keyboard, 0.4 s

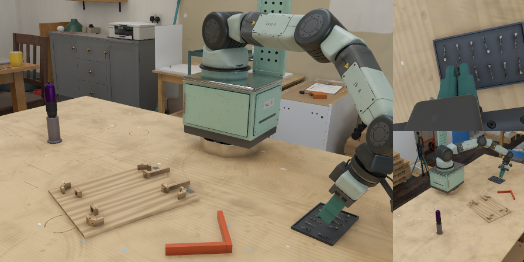R 290 437 744, -33 89 30, 67 0 74, 6. Camera 485, 1 33 95, 100 -2 0

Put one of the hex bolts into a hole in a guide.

> a56 r31 w29 k8 e1 l9 x6
